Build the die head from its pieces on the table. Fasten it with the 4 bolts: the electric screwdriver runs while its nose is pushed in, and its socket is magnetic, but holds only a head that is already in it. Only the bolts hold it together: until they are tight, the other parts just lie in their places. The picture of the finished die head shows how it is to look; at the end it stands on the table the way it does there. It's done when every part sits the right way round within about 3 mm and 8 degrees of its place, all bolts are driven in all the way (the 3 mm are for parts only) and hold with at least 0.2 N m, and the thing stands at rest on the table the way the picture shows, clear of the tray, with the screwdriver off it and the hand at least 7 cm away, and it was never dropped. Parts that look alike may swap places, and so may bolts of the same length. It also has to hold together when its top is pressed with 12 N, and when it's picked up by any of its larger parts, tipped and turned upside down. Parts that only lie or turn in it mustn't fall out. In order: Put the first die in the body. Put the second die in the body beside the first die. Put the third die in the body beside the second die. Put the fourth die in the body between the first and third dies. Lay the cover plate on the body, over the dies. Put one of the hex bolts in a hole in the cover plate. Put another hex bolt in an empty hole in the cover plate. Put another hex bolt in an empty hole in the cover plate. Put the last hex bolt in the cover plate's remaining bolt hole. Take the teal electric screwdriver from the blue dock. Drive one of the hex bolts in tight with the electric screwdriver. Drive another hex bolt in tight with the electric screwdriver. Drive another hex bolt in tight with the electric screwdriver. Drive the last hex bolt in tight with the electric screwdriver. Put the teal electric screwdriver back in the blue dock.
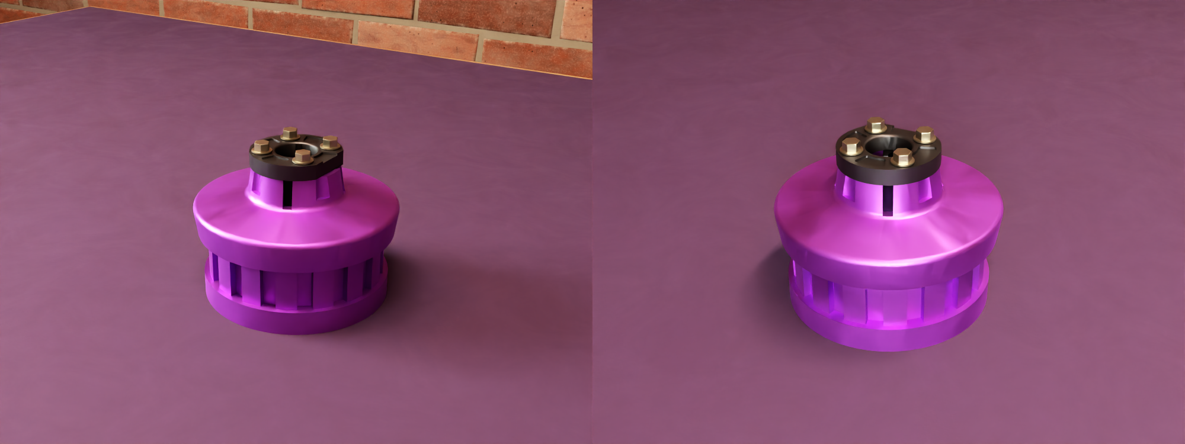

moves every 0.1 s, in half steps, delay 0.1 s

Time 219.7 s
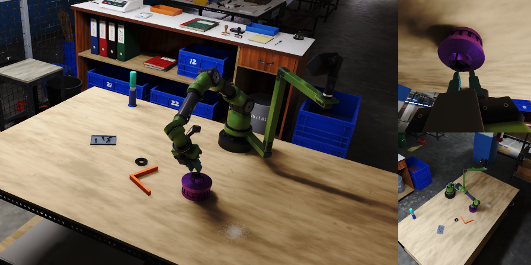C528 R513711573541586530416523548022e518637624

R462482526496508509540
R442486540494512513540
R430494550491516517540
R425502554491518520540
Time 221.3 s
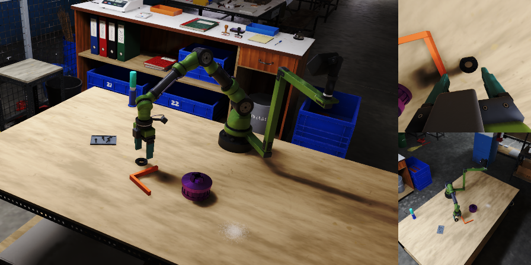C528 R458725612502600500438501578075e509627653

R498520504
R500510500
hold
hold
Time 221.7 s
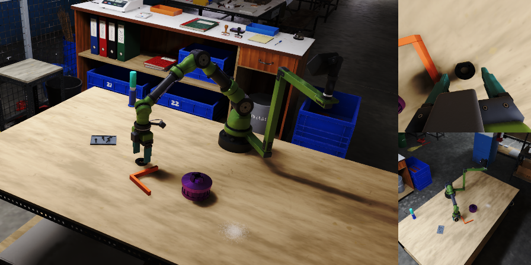C528 R457729613501600500439501579075e508628653

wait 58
R500500500500500500494
R500504500
R500508500500500500494
R500516500
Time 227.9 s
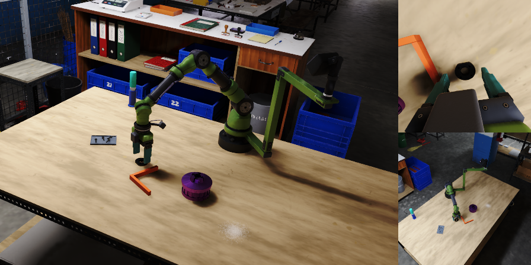C528 R457729613501600500439501579075e508629653

R500522500
R498522501500498500494
R498518501
R498514501
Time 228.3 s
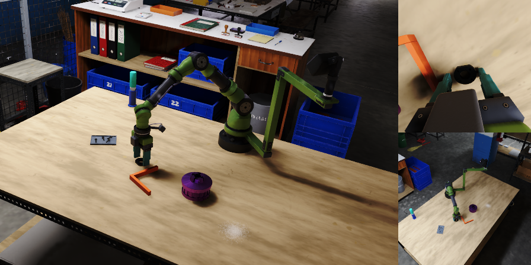C528 R457734613501600500438501578063e507631652

R500508500
R500504500
hold
R500500500500500500494
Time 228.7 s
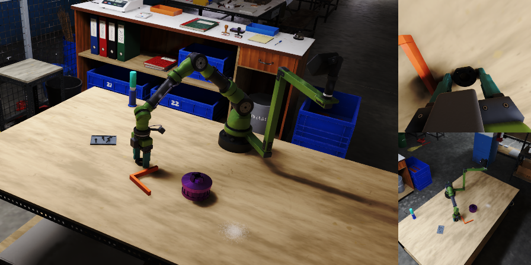C528 R457735613501600500438501578063e506632652

hold
R500500500500500500494
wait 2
R500500500500500500494
hold
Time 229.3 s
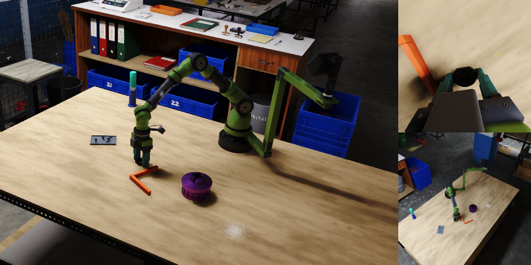C528 R457735613501600500438501578057e506632652

R500500500500500500494
R500500500500500500494
hold
R500500500500500500494
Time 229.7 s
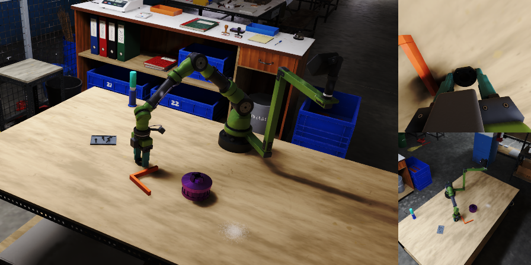C528 R457735613501600500438501578052e506632652

hold
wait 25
R500494500
R501486502
R507472496
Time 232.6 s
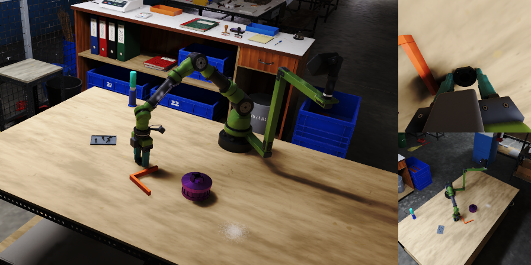C528 R457734613501600500438501578052e506631652

R518458487
R536450474
R554446458
R567450448
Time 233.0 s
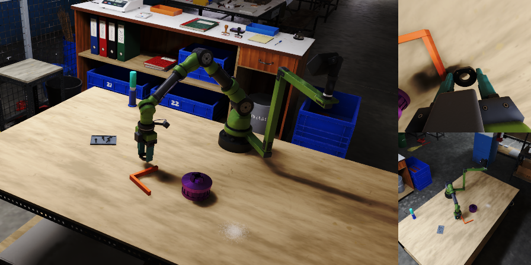C528 R462725609501600500438500578052e511626652

R575454443
R577460442e540474490
R578464443
R578468443500502500500
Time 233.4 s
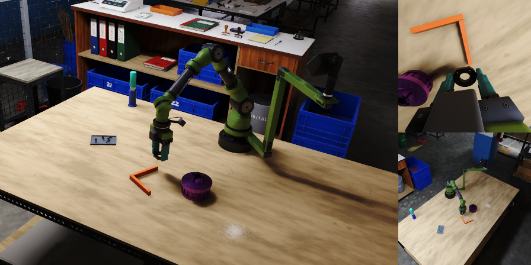C528 R479715597501600500438500578052e521619649

R579470441
R578474439
R578480439
R577484437
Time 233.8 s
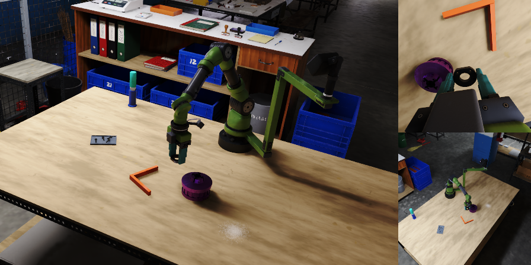C528 R496709584500600501439500579052e529616645

R577488437
R567496445
R554506458
R534512475
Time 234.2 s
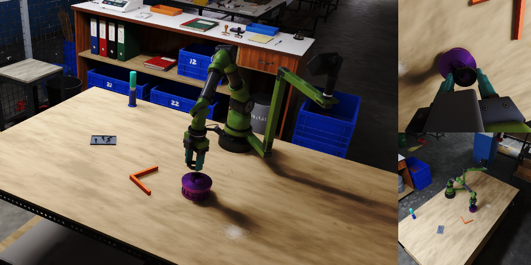C528 R512708571500600501439500579052e533617639

R514512489
R504508495
hold
hold
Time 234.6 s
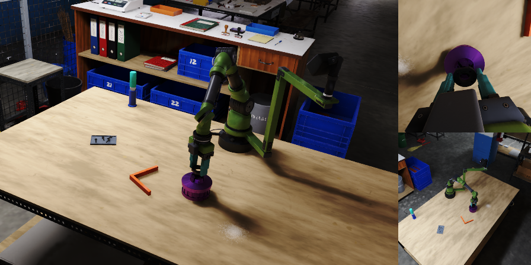C528 R515710569501600501439500579052e534618636

R498500501
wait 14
R500504500
R501510497501502497500
R501516497505502501500
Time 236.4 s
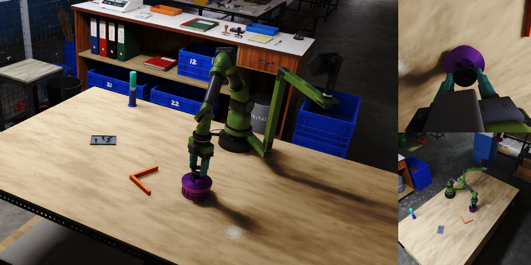C528 R515711569501600501439500579052e534618636

R499518498511500510500
R501514497511500510500
R502510499505500504500
R501506502
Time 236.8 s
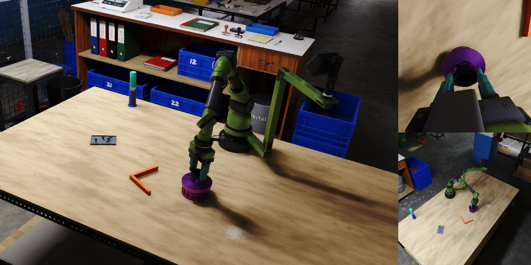C528 R515714568496600507439492579052e534620632

R500504500
R498504501
R499506505
R497506507
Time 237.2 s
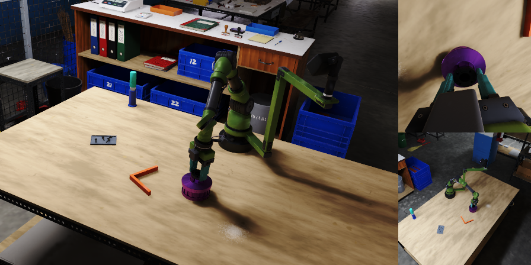C528 R515715569496600506439493579052e534621632

R497506507499500498500
R496506505498500497500
R496504505498500497500
R496504505498500497500
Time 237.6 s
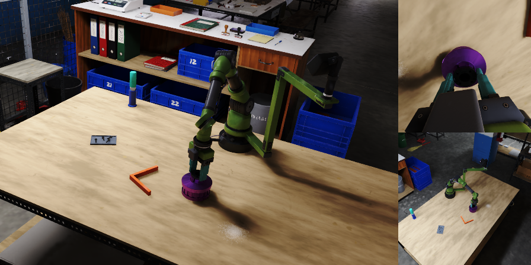C528 R515715569498600504439496579052e533620633

R496504505498502497500
R496504505498502497500
R496502505498500497500
R499502505499500498500
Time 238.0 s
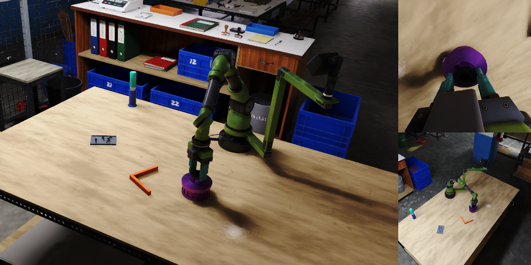C528 R515716569502600501439501579052e532620634

R502502503
R503502501
R504502500
R502502496
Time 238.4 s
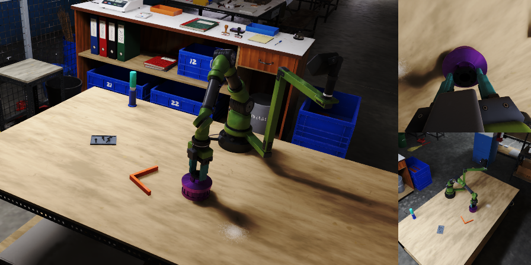C528 R515716569502600500439501579052e532620634

R500500496
R498500497
R496500498
R495500499
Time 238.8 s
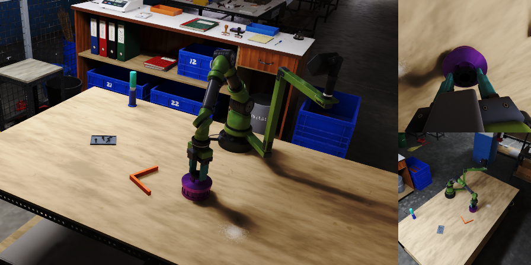C528 R515716569502600501439500579052e532620634

R495500503
R496502505
R499502505
R502502503
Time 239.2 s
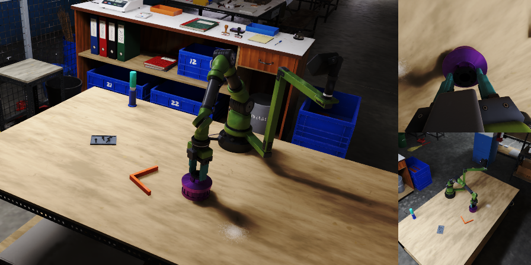C528 R515716569502600500439501579052e532620634

R503502501
hold
R500504500
R498504501
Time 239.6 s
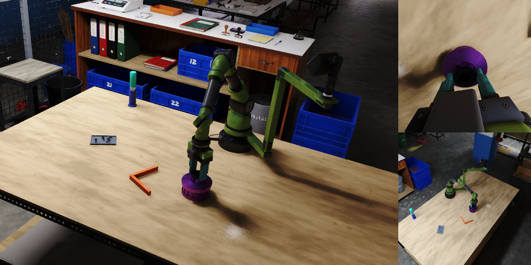C528 R515716569502600500439501579052e532620634

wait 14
R498504501500500500514
R498504501500500500507
hold
hold
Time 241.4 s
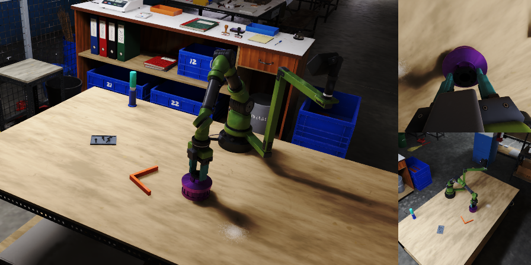C528 R515716569502600501439501579053e532620634

hold
hold
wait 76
R500496500
R500488500
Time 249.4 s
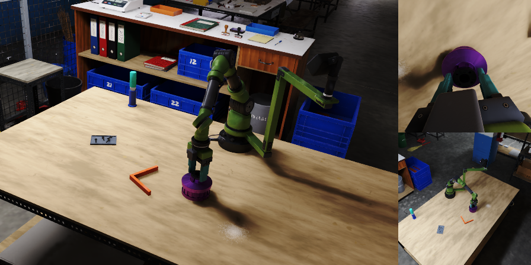C528 R515716569502600501439501579059e532620634

R491478505500498500500
R479468515502494499500
R461466528503486501494
R444468543503480501500
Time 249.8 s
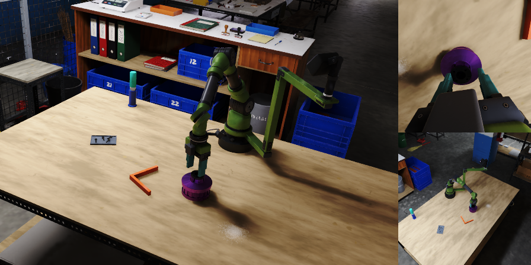C528 R511710571502600501436501577059e532619636

R431472556503476498494
R426476563503474498500
R425478566504472500494
R424480567504472500494
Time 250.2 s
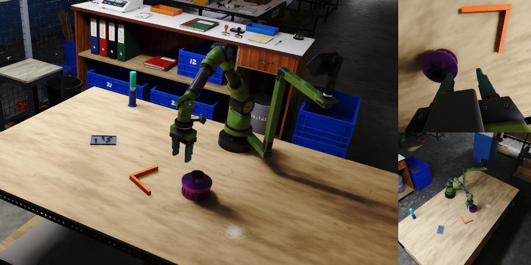C528 R496705584503600503423500564051e529616644

R419484568504472500493e475502532
R417490567504472500500
R418494566504472500500
R420496565504470500500
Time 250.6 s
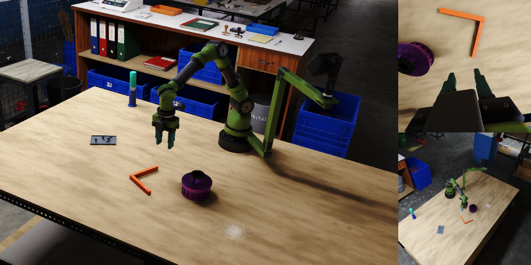C528 R479701598502600506411499546044e525616651

R422500564504470500500
R422504564504472500500
R420506565504472500500
R420508565503472501500
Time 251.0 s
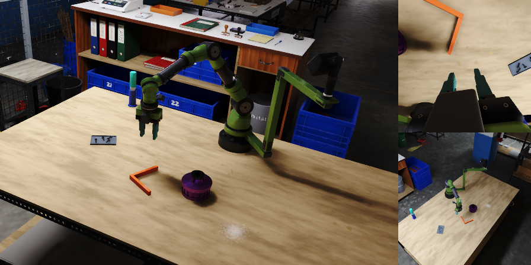C528 R461702612501600509403499525044e518620655

R422514564503472501500
R420518565504472500500
R420520565504472500500
R423524565503472501500
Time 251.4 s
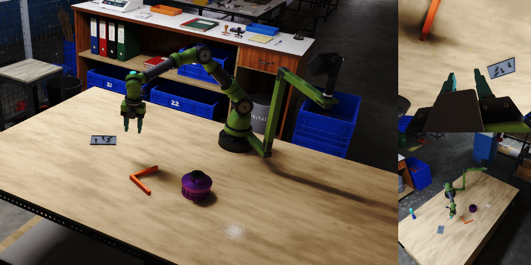C528 R443705627500599512400499504044e509626658

R423528563503472501500
R424530560504472500500
R425534562505474501500
R427536561504474502500
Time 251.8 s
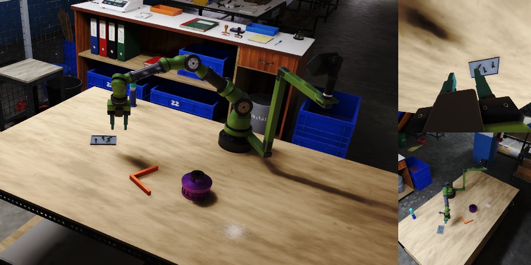C528 R425712642497599514402500481044e498639662

R430538561503474501500
R433540559503476501500
R441542550503478501500
R457542533503484501500
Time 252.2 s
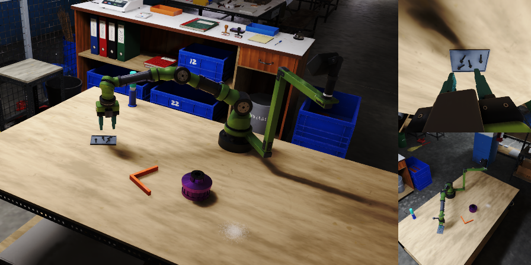C528 R412720654495599515406501465044e491652664

R474536518501492502500
R488526507
R497516502
R499506498500500500500
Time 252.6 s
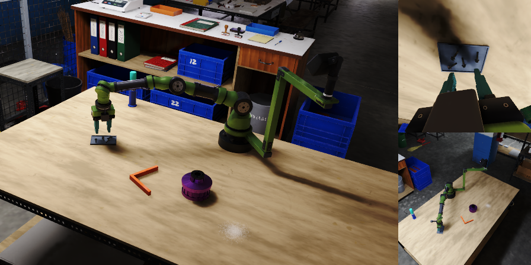C528 R407727657494599515409500460044e487664663

hold
hold
hold
R500500500
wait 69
R500502500500500500494
R498504501
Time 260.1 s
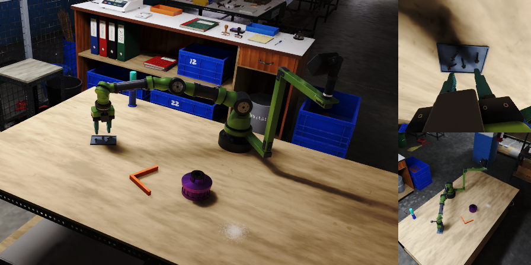C528 R407727657494599515409500460044e487665663

R498506501
R501508502500500500494
R501510502
R500510500500500500494
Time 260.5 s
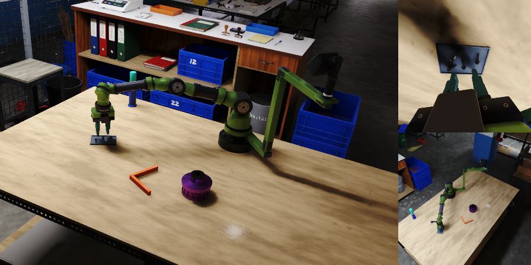C528 R407729657494599515409500459034e487665663

R500512500
R500514500500500500494
R500516500
R498514501500500500494
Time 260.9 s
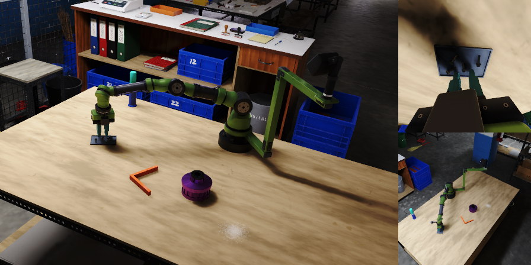C528 R407732657494599515409501460022e487666663

R498510501
R500506500
hold
hold
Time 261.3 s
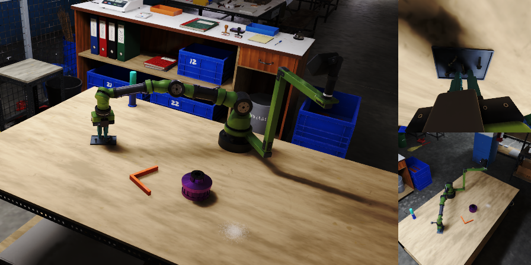C528 R407734657494599515409501460016e486668663

R500500500500500500494
hold
R500500500500500500496
hold
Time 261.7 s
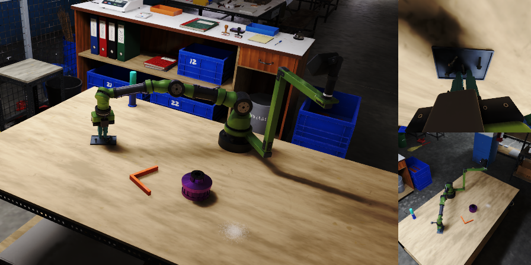C528 R407734657494599515409501460011e486668663

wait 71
R500496500
R502488499
R509478492504500500500
R521468485511498498500
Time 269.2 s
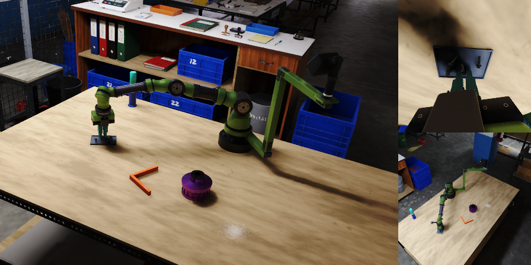C528 R407732657494599516409501460010e487667663

R539464472519496496500
R557466459525494494500
R568468450530490496500e532434460
R575470446534488498500
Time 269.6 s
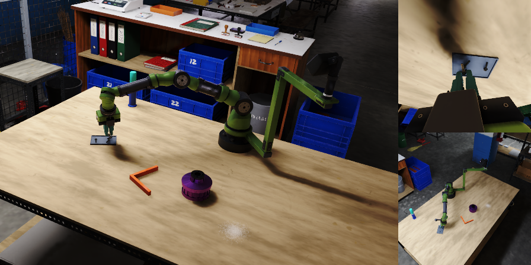C528 R417724650495595530410510457010e491654658

R576470444536488502500
R575470446536486506500
R574472444534484510500
R574474444534482514500
